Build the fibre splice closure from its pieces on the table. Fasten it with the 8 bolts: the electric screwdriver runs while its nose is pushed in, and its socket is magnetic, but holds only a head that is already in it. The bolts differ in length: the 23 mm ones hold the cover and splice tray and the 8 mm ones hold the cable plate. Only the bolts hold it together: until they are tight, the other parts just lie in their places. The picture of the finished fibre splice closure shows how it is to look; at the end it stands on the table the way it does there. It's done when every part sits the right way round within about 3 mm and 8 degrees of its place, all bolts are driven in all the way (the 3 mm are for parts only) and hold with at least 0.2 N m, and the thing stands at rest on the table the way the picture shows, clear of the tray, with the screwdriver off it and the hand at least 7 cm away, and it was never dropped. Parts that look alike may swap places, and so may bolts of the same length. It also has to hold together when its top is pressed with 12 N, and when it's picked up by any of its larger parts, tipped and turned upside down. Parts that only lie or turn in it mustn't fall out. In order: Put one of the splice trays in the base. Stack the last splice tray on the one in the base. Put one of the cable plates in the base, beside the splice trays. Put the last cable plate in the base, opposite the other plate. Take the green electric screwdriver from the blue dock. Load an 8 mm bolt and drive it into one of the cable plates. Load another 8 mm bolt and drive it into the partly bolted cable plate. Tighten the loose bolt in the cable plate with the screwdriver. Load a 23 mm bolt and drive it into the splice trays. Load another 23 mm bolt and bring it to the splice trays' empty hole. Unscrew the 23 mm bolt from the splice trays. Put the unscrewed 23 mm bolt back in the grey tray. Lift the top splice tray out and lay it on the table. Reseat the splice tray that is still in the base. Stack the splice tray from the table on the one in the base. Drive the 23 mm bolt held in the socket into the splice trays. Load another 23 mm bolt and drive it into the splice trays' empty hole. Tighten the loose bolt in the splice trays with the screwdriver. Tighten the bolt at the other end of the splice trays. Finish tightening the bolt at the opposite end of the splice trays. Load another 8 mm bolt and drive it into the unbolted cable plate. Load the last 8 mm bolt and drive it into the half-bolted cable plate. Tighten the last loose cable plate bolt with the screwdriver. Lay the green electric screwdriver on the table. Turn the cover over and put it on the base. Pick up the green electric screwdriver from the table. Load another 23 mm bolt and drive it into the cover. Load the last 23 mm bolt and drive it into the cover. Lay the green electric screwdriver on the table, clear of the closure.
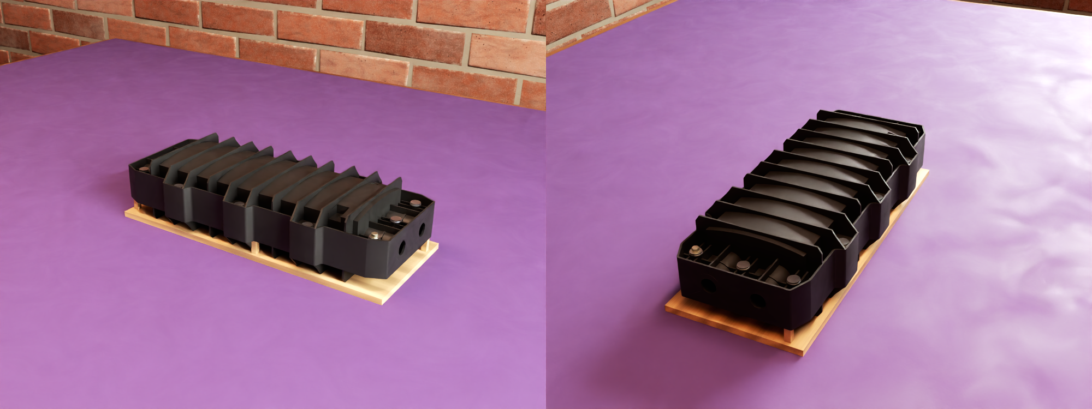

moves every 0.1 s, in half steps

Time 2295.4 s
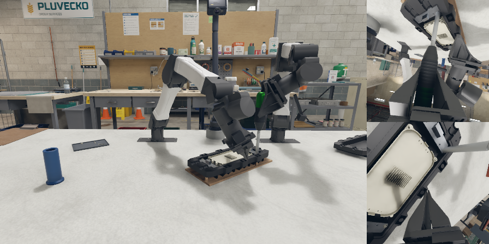C513 R556561404554584492583447514002 L568530422419556517484506402035

hold
hold
hold
hold
hold
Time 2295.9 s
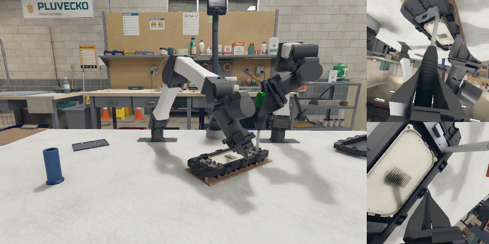C513 R556561404555584492583447514002 L568530422419556517484506402035

hold
hold
hold
hold
hold
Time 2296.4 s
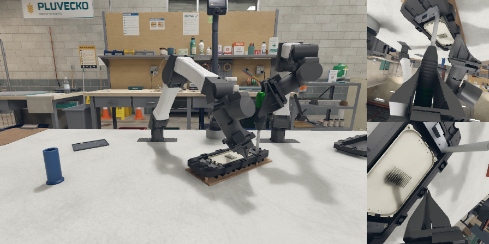C513 R556561404555583492583447514002 L568530422419556517484506402035

hold
hold
hold
hold
hold
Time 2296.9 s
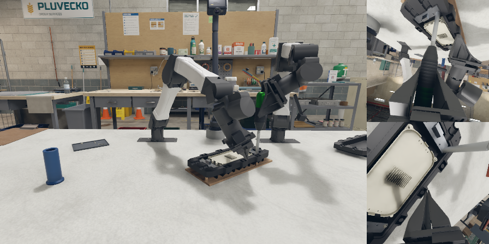C513 R556561404555583492583447514002 L568530422419556517484506402035

hold
hold
hold
hold
hold
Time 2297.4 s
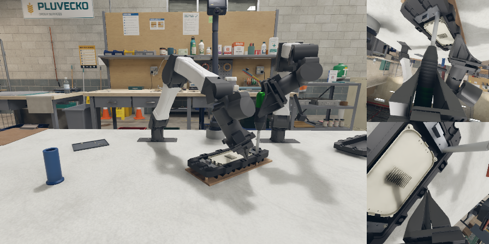C513 R556561404555583492583447514002 L568530422419556517484506402035

hold
hold
hold
hold
hold
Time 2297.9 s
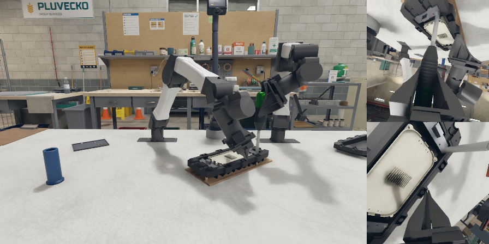C513 R556561404555583492583447514002 L568530422419556517484506402035

hold
hold
hold
hold
hold
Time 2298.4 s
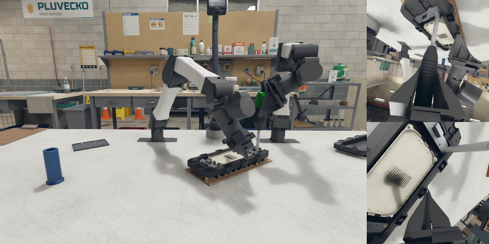C513 R556561404555583492583447514002 L568530422419556517484506402035

hold
hold
L490482498498500508500
L490460502490502512500
L488452502484504516500
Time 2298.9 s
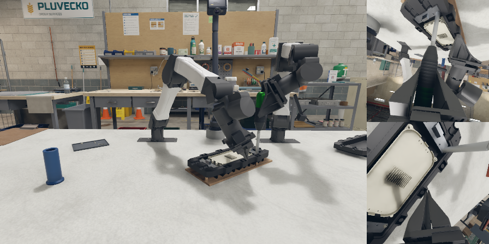C513 R556561404555583492583447514002 L568529422419556517483506402035

L488452500478506516500
hold
L488452500482504516500
L486468498490502512500
L486488494498502510500
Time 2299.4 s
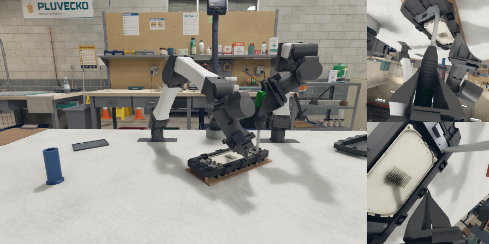C513 R556561404555583492583447514002 L568529423419556517483505402035

L486496494502502508500
L488500492502502506500
L488502492
L490502492502502506500
hold
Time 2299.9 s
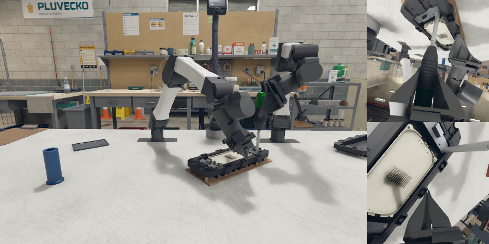C513 R556561404555583492583447514002 L568530422419556518483506402035

hold
hold
hold
hold
hold
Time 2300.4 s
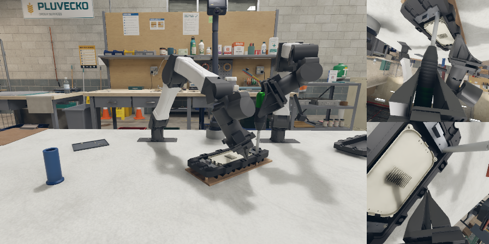C513 R556561404555583492583447514002 L568530422419556518483506402035

hold
hold
hold
hold
hold
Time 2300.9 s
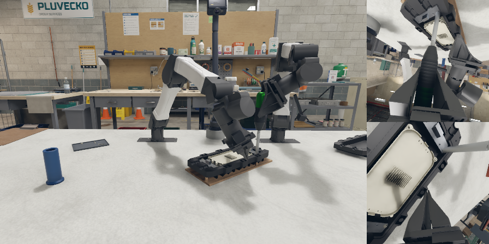C513 R556561404555583492583447514002 L568530422419556518483506402035

hold
hold
hold
hold
hold
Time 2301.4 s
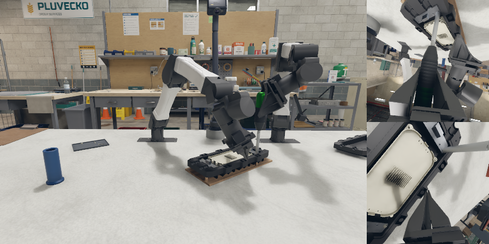C513 R556561404555583492583447514002 L568530422419556518483506402035

hold
hold
hold
hold
hold
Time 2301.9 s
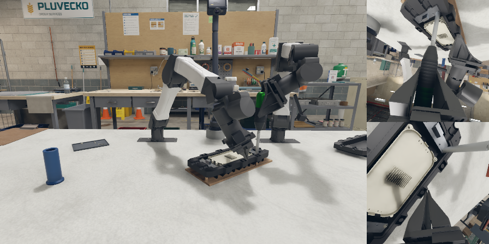C513 R556561404555583492583447514002 L568530422419556518483506402035

hold
hold
hold
hold
hold
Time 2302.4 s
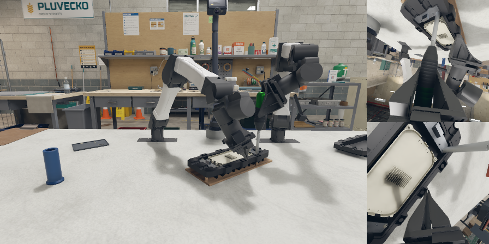C513 R556561404555583492583447514002 L568530422419556518483506402035

hold
hold
hold
hold
hold
